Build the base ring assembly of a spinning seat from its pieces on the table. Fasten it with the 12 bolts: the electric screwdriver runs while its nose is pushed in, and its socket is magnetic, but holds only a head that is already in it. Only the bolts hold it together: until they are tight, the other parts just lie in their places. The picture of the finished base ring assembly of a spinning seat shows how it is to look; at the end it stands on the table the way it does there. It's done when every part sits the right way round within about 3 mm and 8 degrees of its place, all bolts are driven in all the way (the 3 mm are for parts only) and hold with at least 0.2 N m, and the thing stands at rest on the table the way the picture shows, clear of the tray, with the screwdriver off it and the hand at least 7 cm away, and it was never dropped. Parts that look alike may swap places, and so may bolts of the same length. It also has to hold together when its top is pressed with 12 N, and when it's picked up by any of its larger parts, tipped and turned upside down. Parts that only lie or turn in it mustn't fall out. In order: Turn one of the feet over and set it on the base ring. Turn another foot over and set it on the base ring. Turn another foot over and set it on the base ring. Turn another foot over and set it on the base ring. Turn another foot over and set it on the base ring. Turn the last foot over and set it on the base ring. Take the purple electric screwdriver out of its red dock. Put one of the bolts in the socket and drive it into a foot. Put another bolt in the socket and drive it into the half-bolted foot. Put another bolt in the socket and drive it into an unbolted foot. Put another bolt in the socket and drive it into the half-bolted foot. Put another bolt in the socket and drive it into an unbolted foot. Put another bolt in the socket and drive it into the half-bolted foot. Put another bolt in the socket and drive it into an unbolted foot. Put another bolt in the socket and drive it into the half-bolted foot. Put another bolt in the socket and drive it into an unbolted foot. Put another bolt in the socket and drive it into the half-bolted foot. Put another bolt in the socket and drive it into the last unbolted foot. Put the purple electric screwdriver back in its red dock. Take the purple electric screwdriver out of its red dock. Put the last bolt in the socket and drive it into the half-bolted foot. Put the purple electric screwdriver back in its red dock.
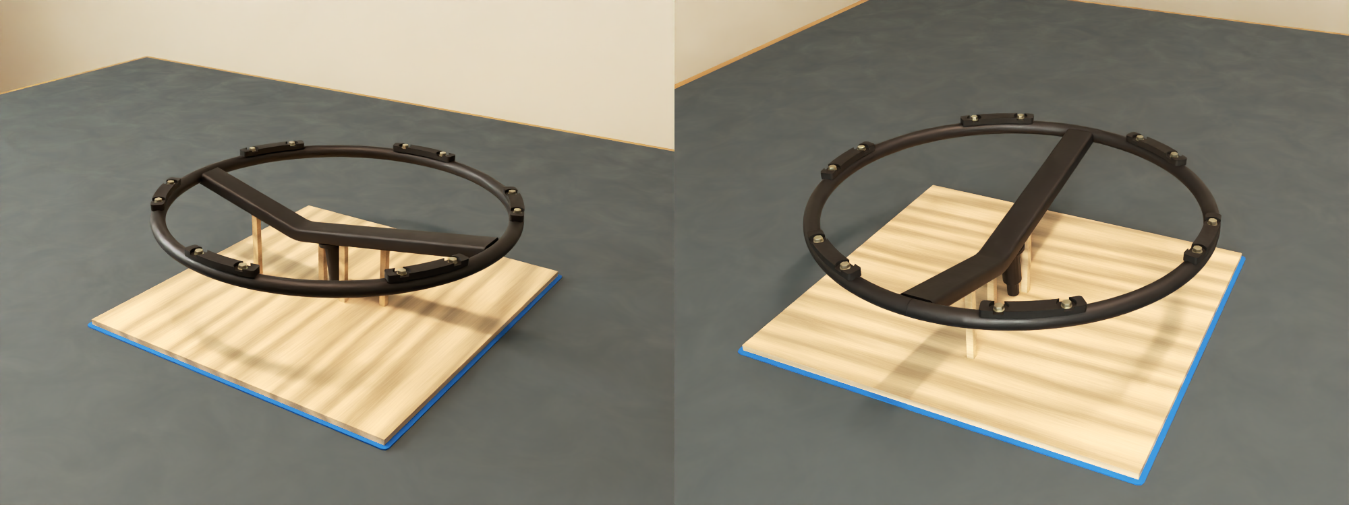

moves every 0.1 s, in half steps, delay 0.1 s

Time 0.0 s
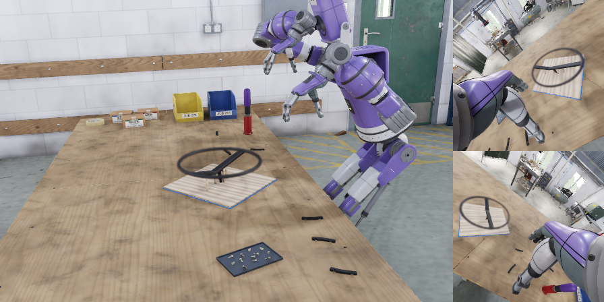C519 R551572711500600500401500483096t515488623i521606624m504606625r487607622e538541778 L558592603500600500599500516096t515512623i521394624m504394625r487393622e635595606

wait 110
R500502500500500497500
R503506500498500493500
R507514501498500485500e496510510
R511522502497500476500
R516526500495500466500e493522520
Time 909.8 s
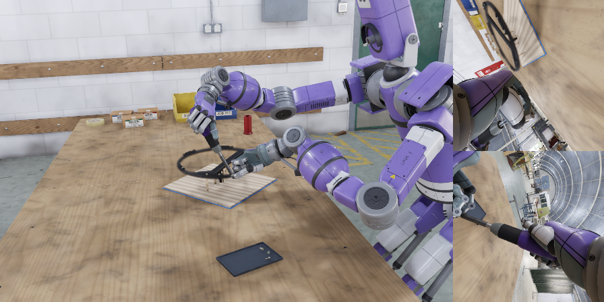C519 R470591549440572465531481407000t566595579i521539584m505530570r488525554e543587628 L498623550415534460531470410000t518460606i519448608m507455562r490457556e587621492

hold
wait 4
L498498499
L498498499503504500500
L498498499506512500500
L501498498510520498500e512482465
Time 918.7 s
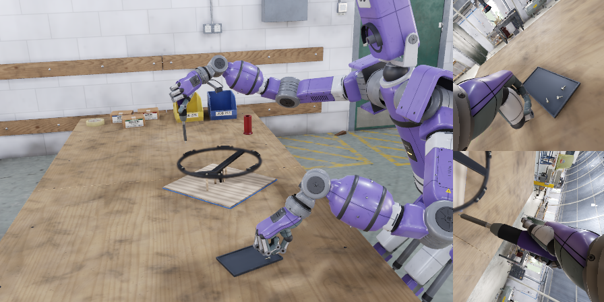C519 R441585648410541517484506401000t566595579i521538584m505530569r489525553e555586666 L523656492500600499599500516000t518459606i520450607m507457564r490458556e618626476

R500538503 Lm500499499
R504528498 Lm500499499
R504514498
L502500501
hold
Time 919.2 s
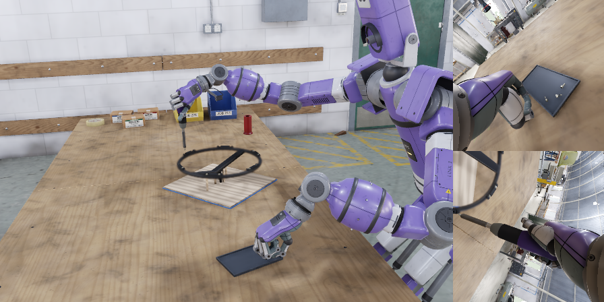C519 R441592650410540518483506402000t566595579i521538584m505530569r489525553e556590667 L523656492500600499599500516000t518459606i520450607m507455563r490457556e618626476

hold
hold
hold
hold
hold
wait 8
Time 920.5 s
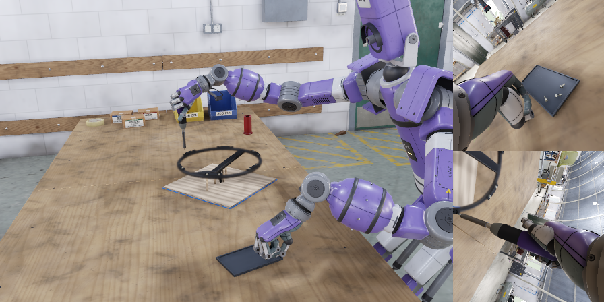C519 R441592650410540518483506402000t566595579i521538584m505530569r489525553e556590667 L523656492500600499599501516000t518459606i520450607m507455563r490457556e618626476

R503502500
R503512500
R504516501
R503512503500500500500
hold
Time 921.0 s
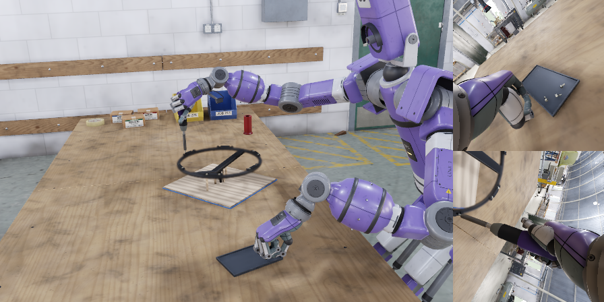C519 R441595650410540518483506402000t566595579i521538584m505530569r489525553e557592668 L523656492500600499599501516000t518459606i520450607m507455563r490457556e618626476

R502502501
R501502498
R501504498
R498502499
hold
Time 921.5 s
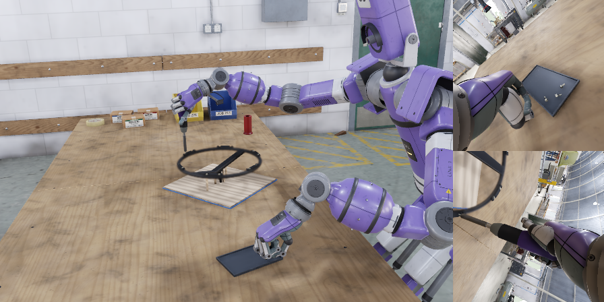C519 R441596650410540518483506402000t566595579i521538584m505530569r489525553e557592668 L523656492500600499599501516000t518459606i520450607m507455563r490457556e618626476

R500502500
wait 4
R500498500
R500496500
R502494501
hold
R501494498
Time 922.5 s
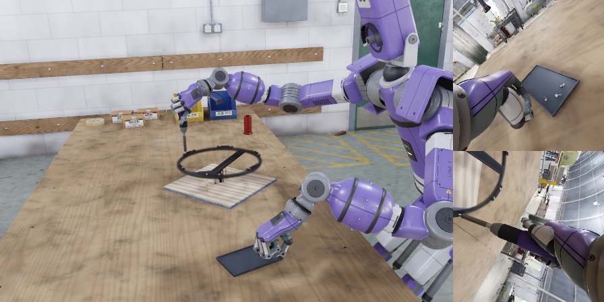C519 R441595650410540518483506402000t566595579i521538584m505530569r489525553e557592668 L523656492500600499599500516000t518459606i520450607m507455563r490457556e618626476

hold
hold
R501500498
R503502500
R502502501
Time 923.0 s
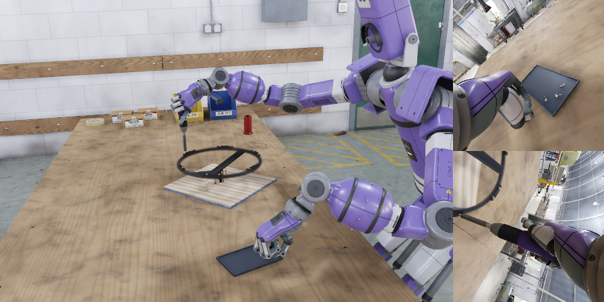C519 R441595650410540518483506402000t566595579i521538584m505530569r489525553e557592668 L523656492500600499599501516000t518459606i520450607m507455563r490457556e618626476

hold
R500500500
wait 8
R502498501
R502496501
hold
R500494500
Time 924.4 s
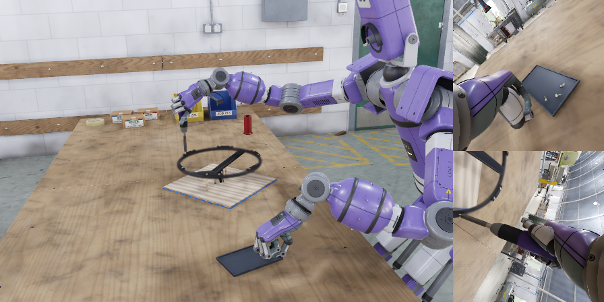C519 R441596650410540518483506402000t566595579i521538584m505530569r489525553e558592668 L523656492500600499599500516000t518459606i520450607m507455563r490457556e618626476

R500494497
hold
R501500496
R501502498
R500504500
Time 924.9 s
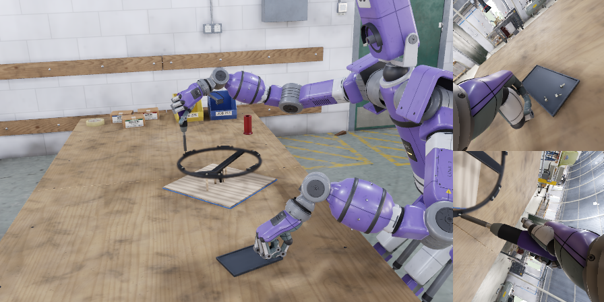C519 R441595649410540518483506402000t566595579i521538584m505530569r489525553e557592668 L523656492500600499599501516000t518459606i520450607m507455563r490457556e618626476

hold
R500502500
hold
hold
hold
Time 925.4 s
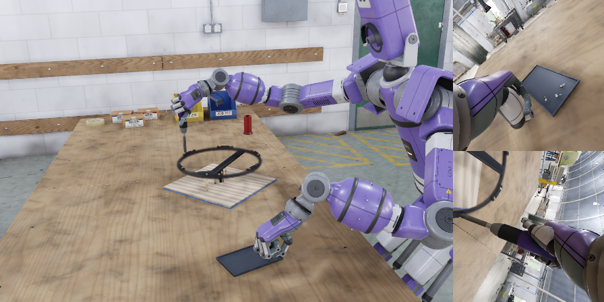C519 R441596650410540518483506402000t566595579i521538584m505530569r489525553e557592668 L523656492500600499599501516000t518459606i520450607m507455563r490457556e618626476

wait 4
R500500500
R500502500
R500502500
R500502500
R500502500
R501504498
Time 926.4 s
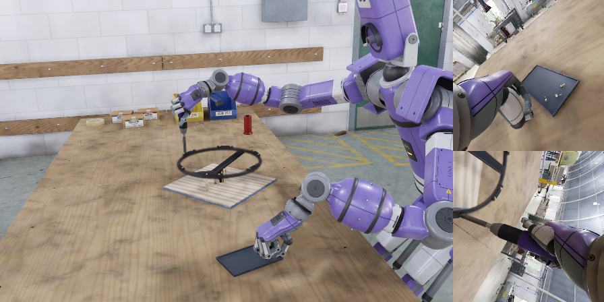C519 R441597650410540518483506402000t566595579i521538584m505530569r489525553e557593667 L523656492500600499599501516000t518459606i520450607m507455563r490457556e618626476

hold
Rm500503492
hold
hold
hold
hold
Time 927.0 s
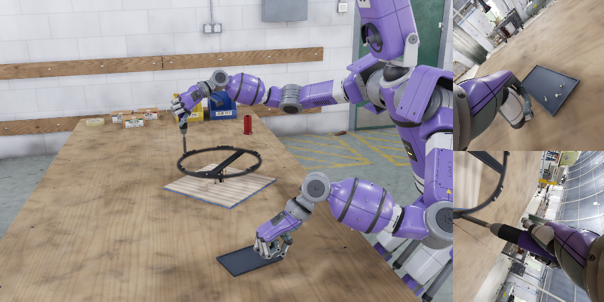C519 R441597650410540518483506402000t565595579i521538584m505529569r488525553e557593667 L524656492500600499599501516000t518459606i520450607m507455563r490457556e618626476

hold
R500498500
R500496500
R500494500
hold
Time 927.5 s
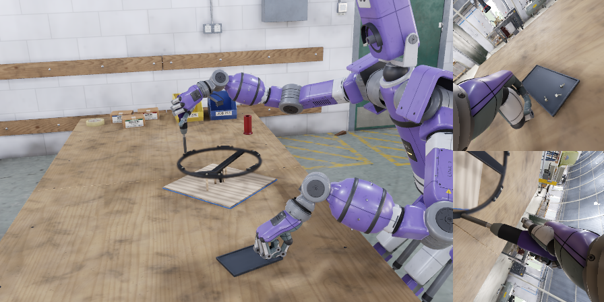C519 R441597649410540518483506402000t565595579i521538584m505529569r489525553e557593667 L523656492500600499599500516000t518459606i520450607m507455563r490457556e618626476

hold
R503498500
hold
R503502500
hold
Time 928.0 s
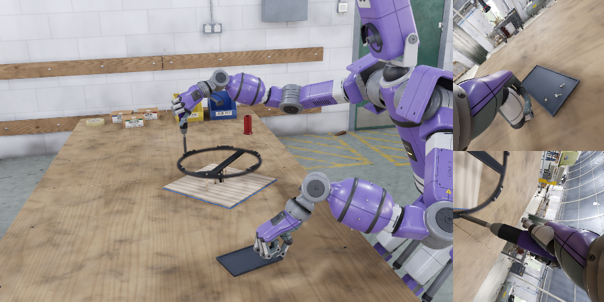C519 R441597649410540518483506402000t565595579i521538584m505529569r489525553e558593668 L523656492500600499599501516000t518459606i520450607m507455563r490457556e618626476

R500502500
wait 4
R500502500
hold
Rm501503492
R500500500
R500496500
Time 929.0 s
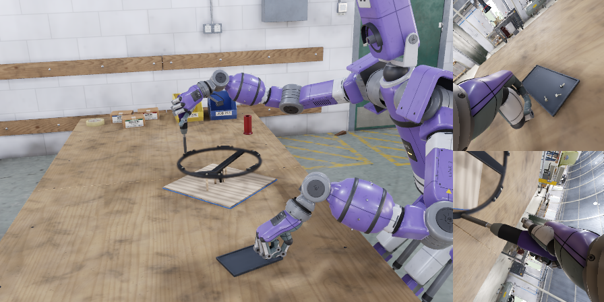C519 R441597649410540518483506402000t565595579i521538584m505529568r488525553e558593668 L524656492500600499599501516000t518459606i520450607m507455563r490457556e618626476

R500494500m500503492
hold
hold
R502496501
R502500501
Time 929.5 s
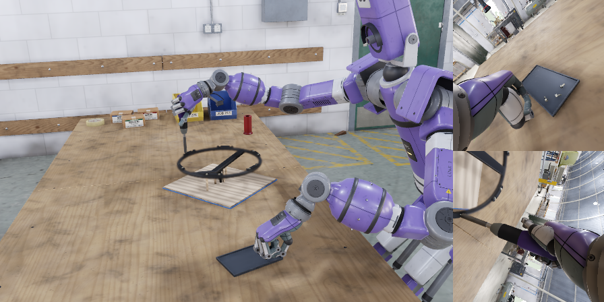C519 R441597649410540518483506402000t565595579i521538584m505529568r489525553e557593668 L523656492500600499599501516000t518459606i520450607m507455563r490457556e618626476

R502502501
R502502501
R500502500
R499502502
hold
